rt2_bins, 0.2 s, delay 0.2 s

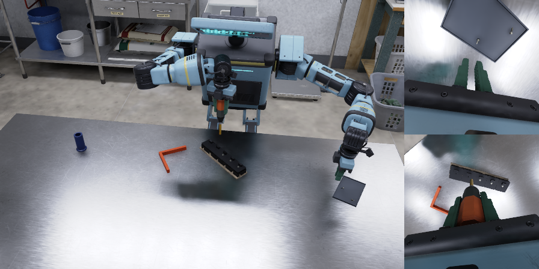R 368 -36 251, 0 0 -100, 27 96 0, 33. L 506 468 66, -1 -7 -100, 100 -7 -1, 13. Base. Camera 1673 74 1133, -78 -11 -61, -14 99 0

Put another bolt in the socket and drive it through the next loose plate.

0 128 128 128 128 128 128 254 128 130 120 128 129 126 224 128 128 128
